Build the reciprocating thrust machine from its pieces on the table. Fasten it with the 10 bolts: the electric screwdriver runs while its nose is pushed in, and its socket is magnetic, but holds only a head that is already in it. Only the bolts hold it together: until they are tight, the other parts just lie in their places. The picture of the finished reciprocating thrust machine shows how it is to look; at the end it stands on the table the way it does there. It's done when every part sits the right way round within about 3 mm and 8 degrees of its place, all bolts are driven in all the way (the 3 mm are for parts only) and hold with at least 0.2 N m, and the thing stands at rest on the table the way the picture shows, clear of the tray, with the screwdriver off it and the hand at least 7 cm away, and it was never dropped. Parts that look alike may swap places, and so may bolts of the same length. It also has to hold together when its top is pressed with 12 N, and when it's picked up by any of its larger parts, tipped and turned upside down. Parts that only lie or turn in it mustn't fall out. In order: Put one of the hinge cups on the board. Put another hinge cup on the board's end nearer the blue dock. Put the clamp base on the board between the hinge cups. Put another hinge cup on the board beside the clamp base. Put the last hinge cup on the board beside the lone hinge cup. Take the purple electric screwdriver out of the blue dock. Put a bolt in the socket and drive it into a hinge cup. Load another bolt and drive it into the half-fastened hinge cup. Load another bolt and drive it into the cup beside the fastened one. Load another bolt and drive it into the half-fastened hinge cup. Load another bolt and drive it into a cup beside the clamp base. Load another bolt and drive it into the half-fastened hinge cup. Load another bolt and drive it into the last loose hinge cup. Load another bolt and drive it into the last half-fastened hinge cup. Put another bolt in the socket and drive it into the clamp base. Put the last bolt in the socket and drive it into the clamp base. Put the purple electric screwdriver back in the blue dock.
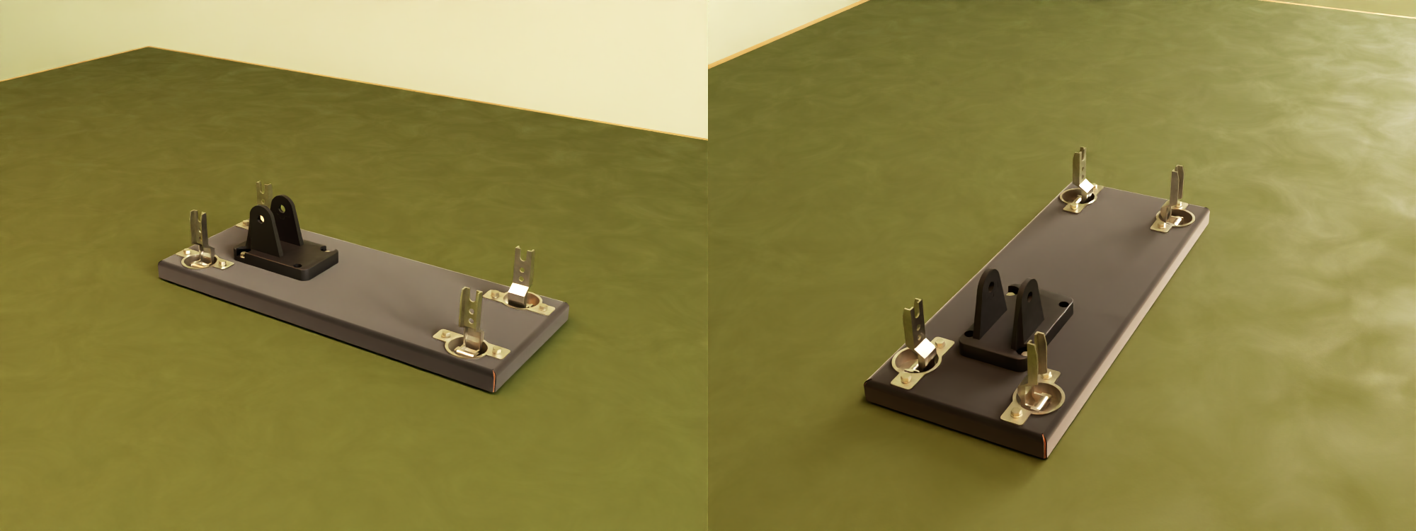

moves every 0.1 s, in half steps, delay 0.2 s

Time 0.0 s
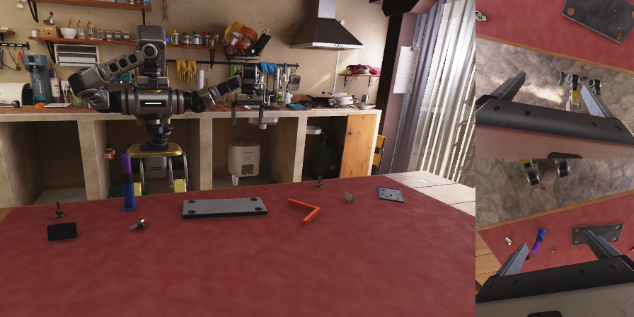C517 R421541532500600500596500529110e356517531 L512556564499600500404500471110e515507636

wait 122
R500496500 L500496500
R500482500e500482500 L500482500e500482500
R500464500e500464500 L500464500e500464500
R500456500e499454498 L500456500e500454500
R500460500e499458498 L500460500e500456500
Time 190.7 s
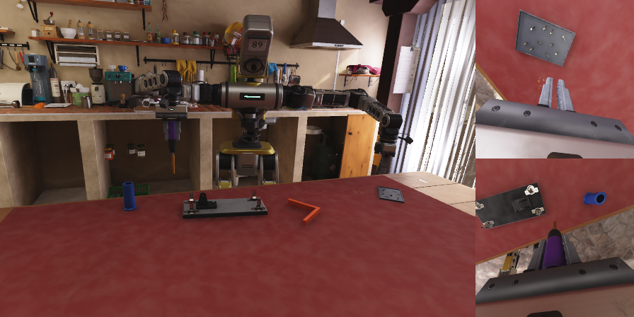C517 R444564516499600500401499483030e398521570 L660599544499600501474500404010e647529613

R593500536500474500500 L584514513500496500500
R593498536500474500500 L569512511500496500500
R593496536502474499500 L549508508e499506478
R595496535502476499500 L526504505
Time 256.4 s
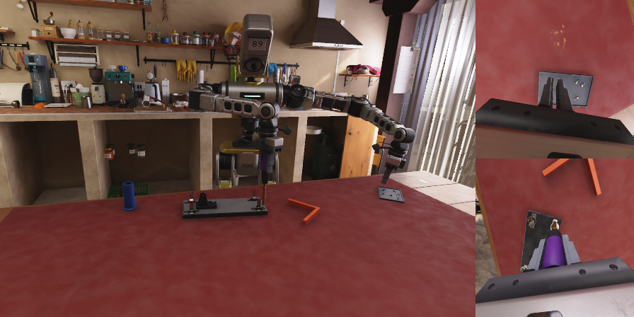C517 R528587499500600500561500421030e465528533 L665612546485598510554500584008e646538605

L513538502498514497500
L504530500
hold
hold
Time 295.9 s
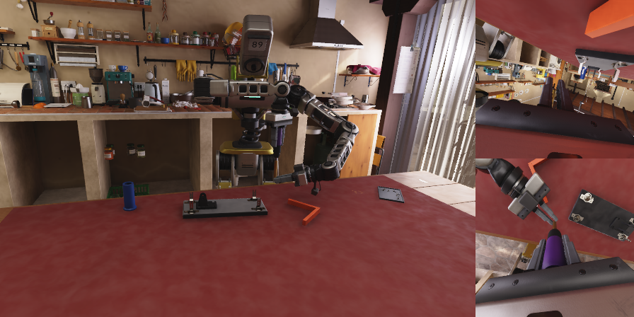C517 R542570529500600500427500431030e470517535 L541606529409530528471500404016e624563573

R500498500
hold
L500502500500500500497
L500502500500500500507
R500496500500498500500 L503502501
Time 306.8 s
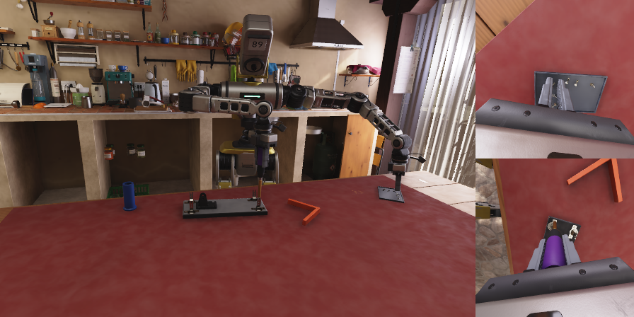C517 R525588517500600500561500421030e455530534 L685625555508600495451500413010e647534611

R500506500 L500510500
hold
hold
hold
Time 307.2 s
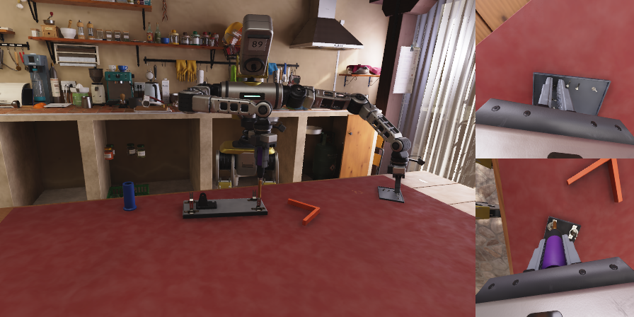C517 R525588517501600500561499421030e455530534 L685627555509599495453499412010e647535610

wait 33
R501504502 L500504500500500500490
R501500502
R500498500
R500496500
hold
R500500500
R500504500
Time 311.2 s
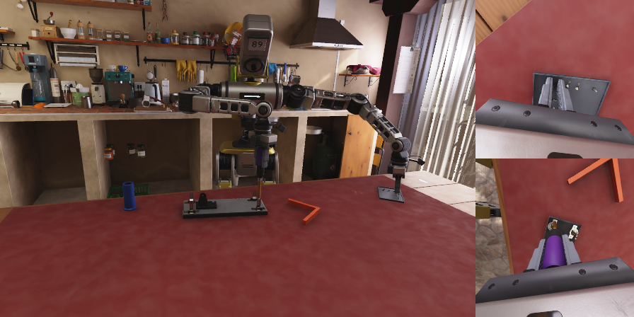C517 R525588517500600500561500421030e455530534 L685627555509599495454500411009e647535610

R500506500
hold
hold
hold
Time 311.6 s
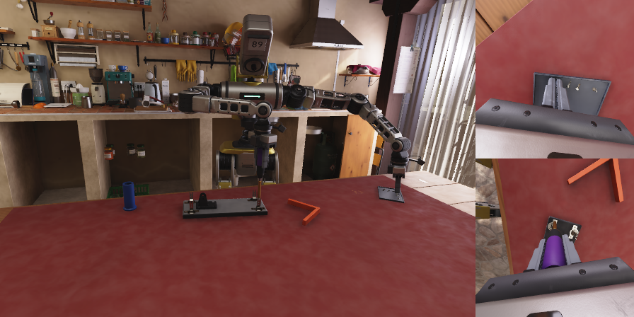C517 R525588518500600500561500421030e455530534 L685627555509599495454500411002e647535610

hold
hold
R500500500
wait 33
R500500500
R500504500
R500506500
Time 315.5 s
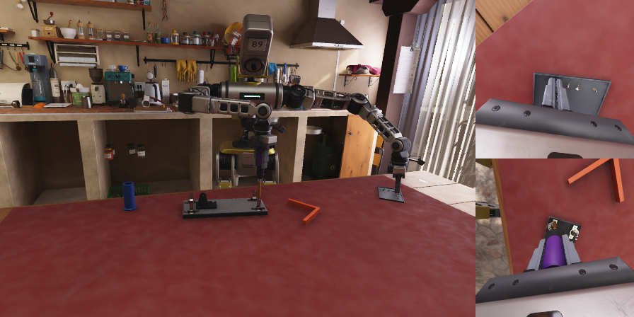C517 R525589518500600500561500421030e455530534 L685627555509599495454500411002e647535610

R500508500
R500510500
R500512500
R500514500
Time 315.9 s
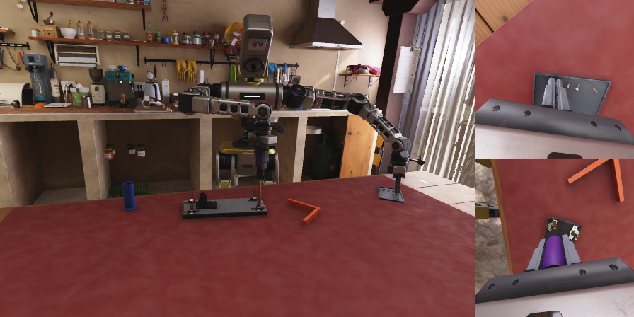C517 R525590517501600499561499421030e455531534 L685627555509599495454500411002e647535610

R498514501
R498514501
hold
hold
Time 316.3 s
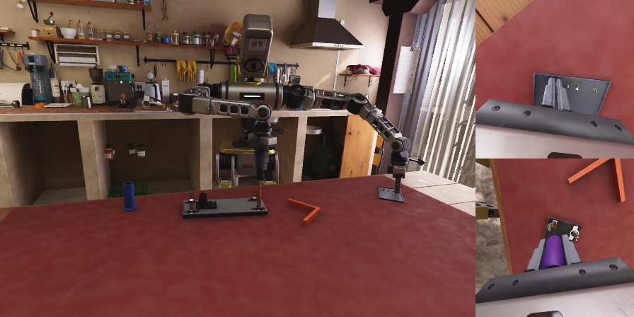C517 R525590517500600499561499421030e455531534 L685627555509599495454500411002e647535610

R498514501
hold
hold
R500514500
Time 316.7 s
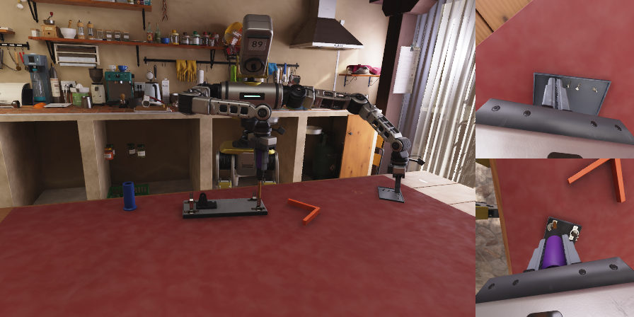C517 R525591518501600499561499421030e455531534 L685627555509599495454500411002e647535610

hold
hold
hold
R500514500
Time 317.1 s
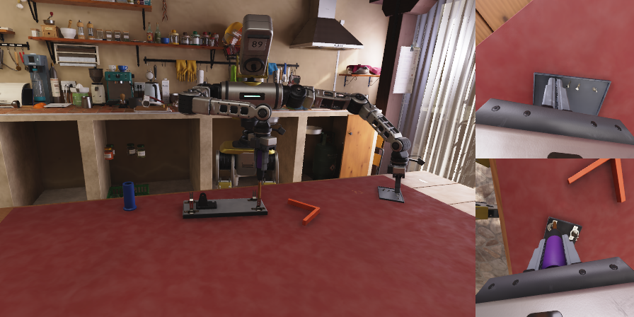C517 R525591517500600499561499421030e455531534 L685627555509599495454500411002e647535610

hold
hold
R500514500
hold
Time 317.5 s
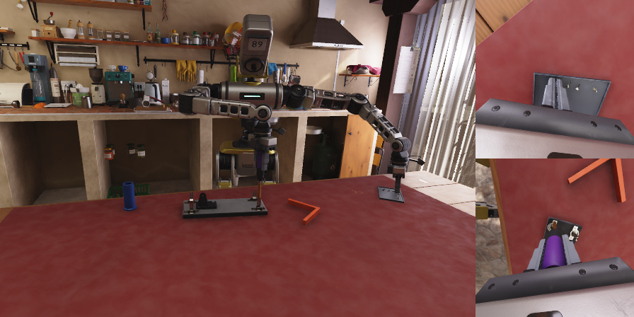C517 R525591517500600499561499421030e455531534 L685627555509599495454500411002e647535610

R498514501
hold
R500514500
hold
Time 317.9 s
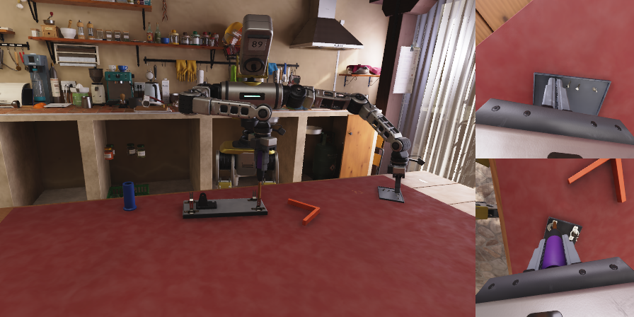C517 R525591518500600499562499421030e455531534 L685627555509599495454500411002e647535610

R500514500
hold
R500514500
hold
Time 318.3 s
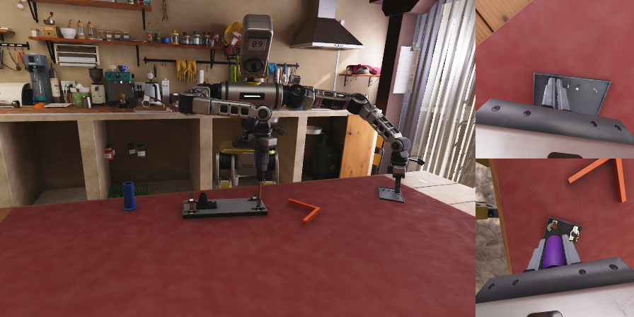C517 R525591517500600499561499421030e455532534 L685627555509599495454500411002e647535610

R500514500
hold
hold
hold
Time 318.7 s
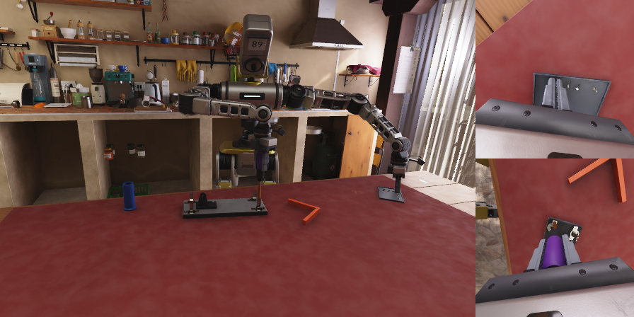C517 R525591517500600499561499421030e455532534 L685627555509599495454500411002e647535610

hold
hold
hold
hold
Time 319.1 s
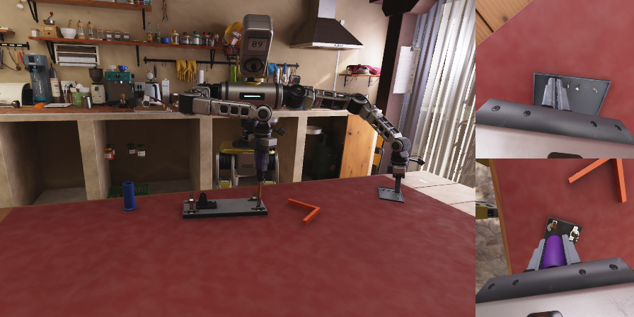C517 R525591517500600499562499421030e455532534 L685627555509599495454500411002e647535610

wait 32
R500508500 L499494498
R499502498 L501476497
R509498504495500507500 L500450496
R523500512488500519500 L494430497501500502500
R534504519482500529500 L471436494502498508500
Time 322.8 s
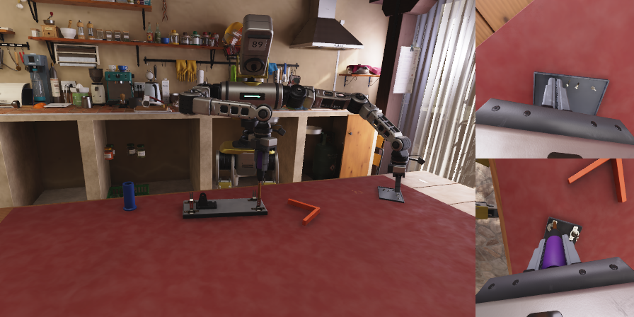C517 R525591517500600500562500421030e455531534 L685625555509599495453499412002e647534611

R535506521480500530500 L439454487506498518500
R534510522482500529500 L413476481507498524500
R531512521481500527500 L398492481509496527500
R523510516486500520500 L394500481510496529500
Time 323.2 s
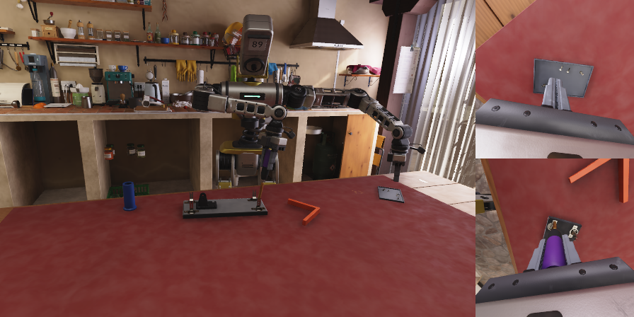C517 R532591521481597488561503421030e471528534 L678612554503600497454498411002e647529615

R511502507 L396500480510496529500
R504494502500500500500 L396498480510496529500
R504488502 L394500481510496529500
R504478502502500499500 L396500480509496527500
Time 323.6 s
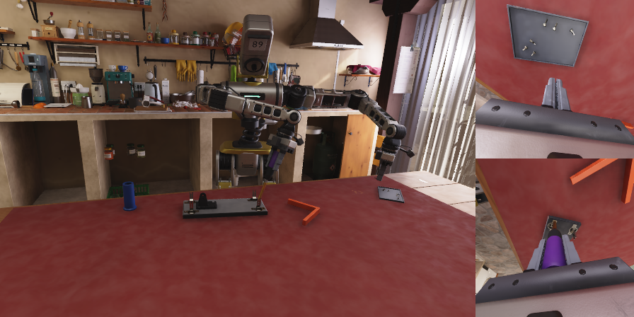C517 R536593524466592479561504421030e484527537 L656610550483598503457496410002e647530613

R501470502502500496500 L392498477509498527500
R498456501505500493500 L392494477510498529500
R498436501508500486500 L396494480510496529500
R495424512513500479500 L399496482511496526500
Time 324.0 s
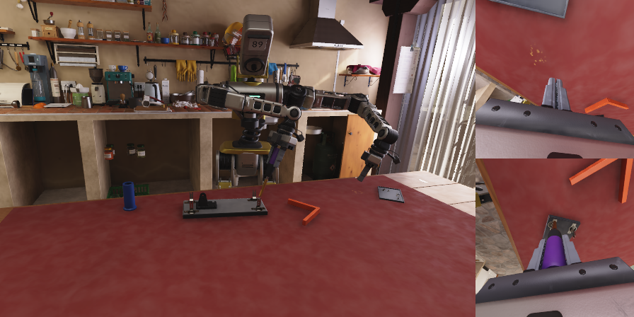C517 R537587525469593480561504421030e482524536 L630610544460591511461494408002e646536606

R489420525518500471500 L401496481511496526500e490522464
R491430528521500469500 L399496482512498528500
R499446526521500469500 L400496480512498528500
R508472518515500478500 L400496480512496528500
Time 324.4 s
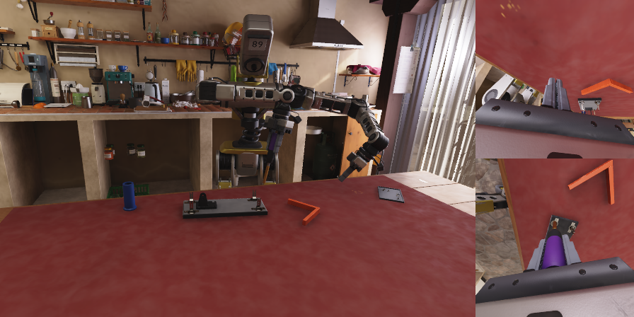C517 R536573527484598489561501421030e472519535 L610609541444581516464494407002e645541600

R516492504506500490500 L399494478511496526500
R517502497503500498500 L399494478511498526500
L401494477512498528500e475534457
R502502499 L400494480512498528500
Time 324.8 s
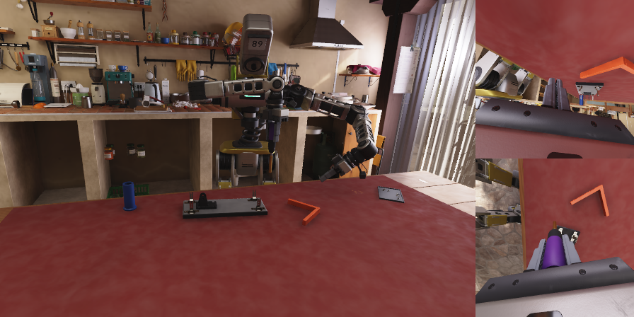C517 R537566531500600499562499421030e465520534 L588608536429567521467495406002e641548592

L400492480511498526500
L400494480511498526500
L403494480511498526500
L414496483510498522500
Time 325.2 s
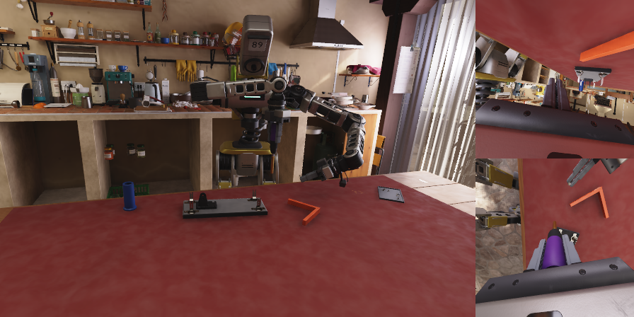C517 R538567531500600500562500421030e467521534 L566606532416549526469498405002e634556582

L429500490506498515500
L446504499503498510500
L459506505
L475504505501500502500
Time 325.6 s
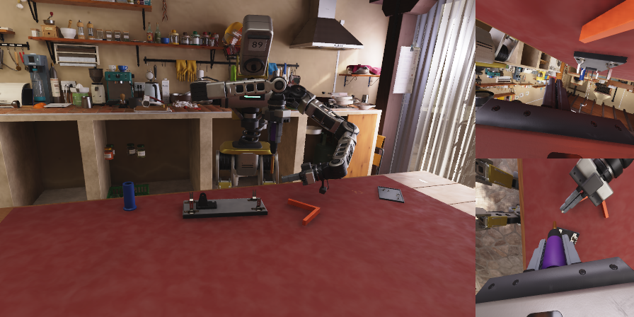C517 R538567530500600500562500421030e467521534 L546606528409532528470500404002e624566575

L490502503
L498502501
hold
hold
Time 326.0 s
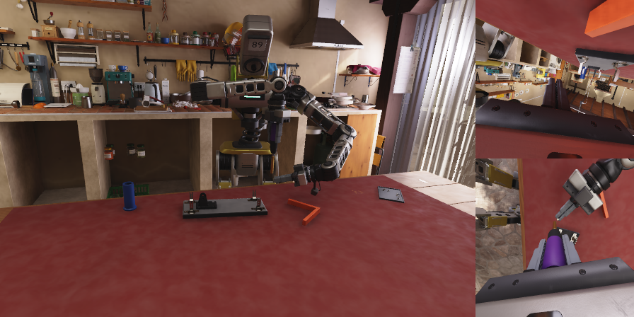C517 R538567531500600500562500421030e467521534 L541606529409530528471500404002e623567575

hold
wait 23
R506500499
R513502495
R514506492
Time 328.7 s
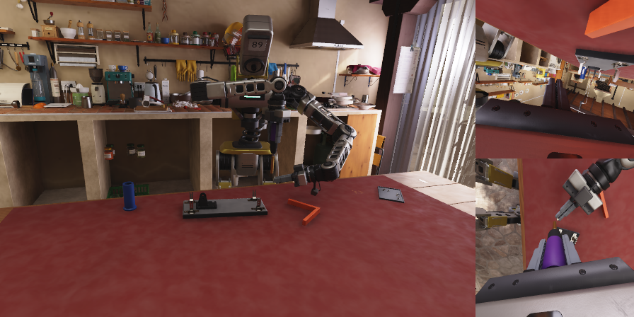C517 R539567530500600500562500421030e467521534 L541606529409530528471500404002e623567575

R510506494
R505506497
R502506499499504498500 L500498500
R500506500499536498500
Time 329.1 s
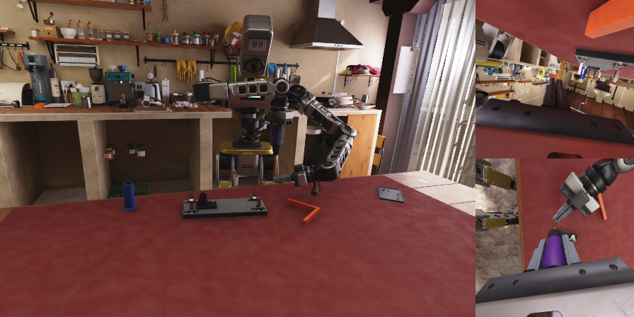C517 R541568529500600500562500421030e469521534 L541606529409530528471500404002e623567575

R500504500500576500500 L500498500
R502502499500598500500
R500502500500604500500
R500502500500604500500
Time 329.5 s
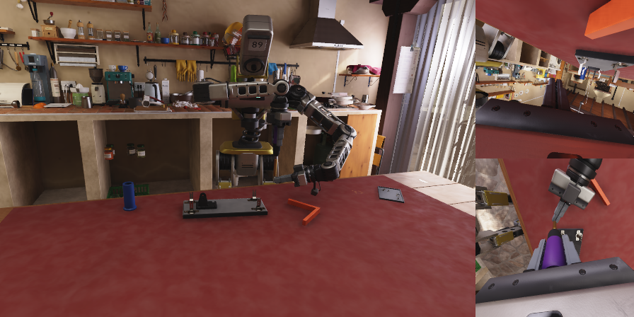C517 R541569529500600500528500404030e469521534 L541607529409531528471500404001e623567575

R500502500498604501500
R500502500498604501500
R500502500500600500500
R497502499500560500500
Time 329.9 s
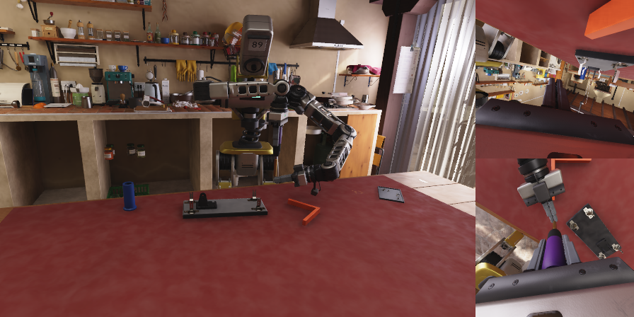C517 R541569529500600500452500412030e469520534 L541607529409531528471500404001e623567575

R498500501500510500500
R500500500498490501500
R500502500
hold
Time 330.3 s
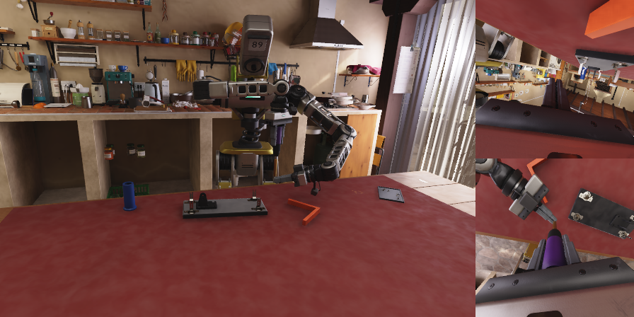C517 R541569529500600500426501433030e469519534 L541606529409531528471500404002e623567575

R499502498500498500500
hold
hold
hold
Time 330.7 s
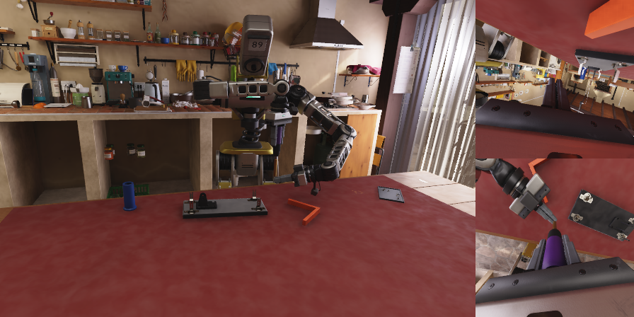C517 R541569529500600500428501431030e469519534 L541606529409531528471500404002e623567575

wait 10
R498496501
R498492501498496501500
R498492501498464501500
R500494500500426500500
R503496501500406500500
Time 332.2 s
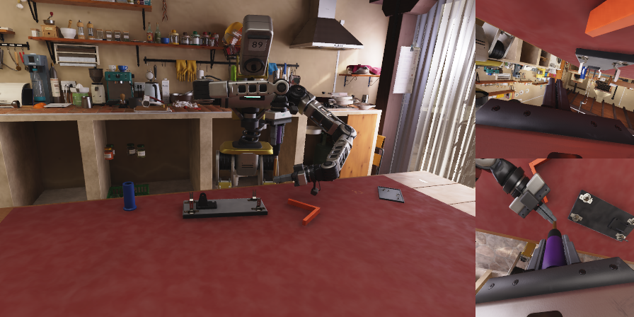C517 R541568529500600500431500428030e469519534 L541606529409530528471500404002e623567575

R503498501500404500500
R501498502500404500500
R500498500500402500500
R500500500500402500500
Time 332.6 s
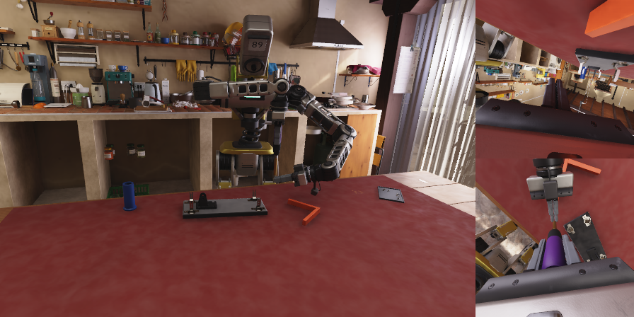C517 R541568529500600500493500400030e469520534 L541606529409530528471500404002e623567575

R500500500500408500500
R500502500500440500500
R500504500500482500500
R500504500500536500500
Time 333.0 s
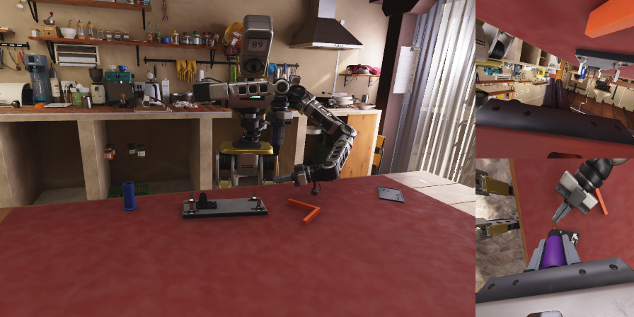C517 R541568529500600500558500418030e469521534 L541606529409530528471500404002e623567575

R500502500500580500500
R500500500501598502500
R500500500501602502500
R500500500500604500500
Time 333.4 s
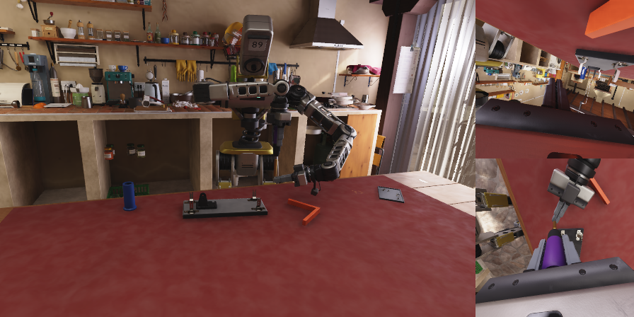C517 R541569529500600500526500403030e469521534 L541606529409530528471500404001e623567575

R498500501500604500500
R498500501498604501500
R500500500498598501500
R500500500500554500500
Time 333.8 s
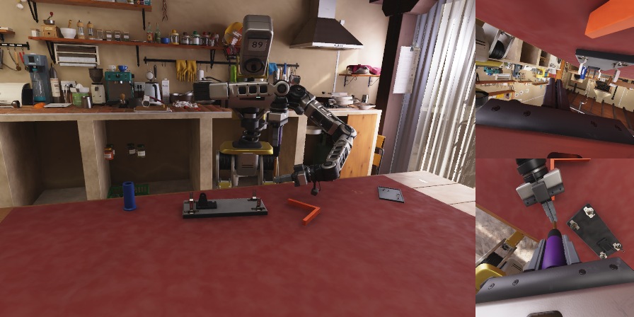C517 R541569529500600500450500413030e469520534 L541606529409530528471500404001e623567575

R500500500500506500500
R500500500500490500500
hold
hold
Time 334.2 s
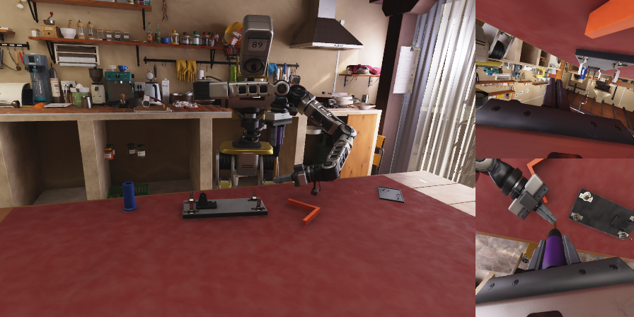C517 R541569529500600500427500432030e469520534 L541606529409531528471500404001e623567575

hold
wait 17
L500500500500500500514
L500500500500500500507
hold
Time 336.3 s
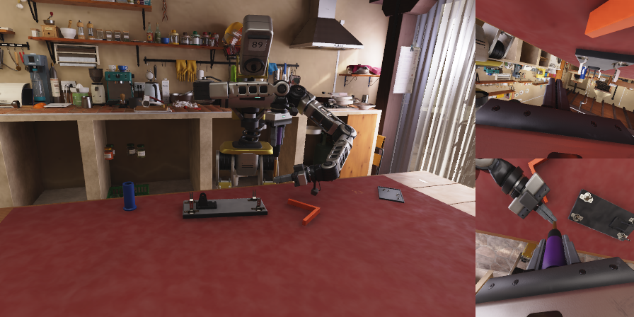C517 R541570529500600500427500431030e469520534 L541606529409530528471500404001e623567575

hold
hold
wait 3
R497494499500498500500 L506500499
R494482497500490500500 L525500495
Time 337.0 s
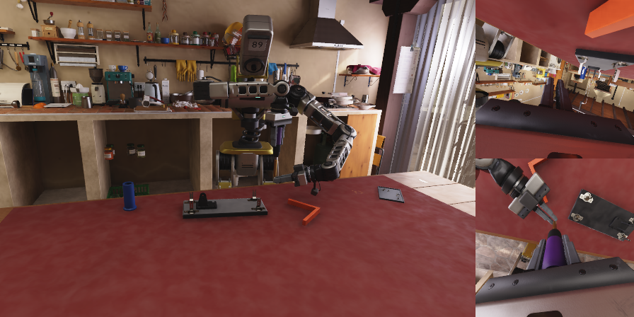C517 R541570529500600500427500431030e469520534 L541606529409530528471500404007e623567575

R486478492500476500500 L546498492493500500500
R473490486500456500500 L570498494477504497500e526476517
R463502480500438500500 L587502498461508497500
R459510478500432500500 L596504502449512495500
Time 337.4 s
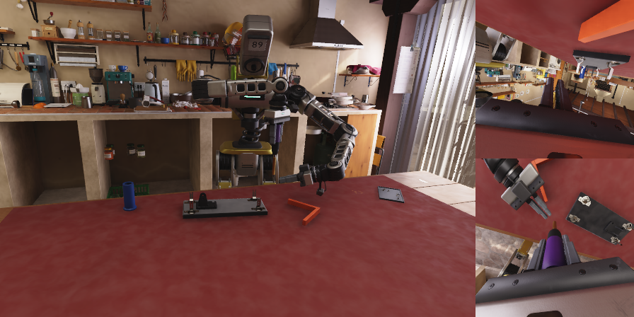C517 R539567528500600500437500422030e468519534 L548606528409532527470496405007e625566576

R460510479500430500500 L601506506440516493500
R457510479500430500500 L604506507438520490500
R457508479500430500500 L602508508438522490500
R457508479500430500500 L603504505440524489500e530464536
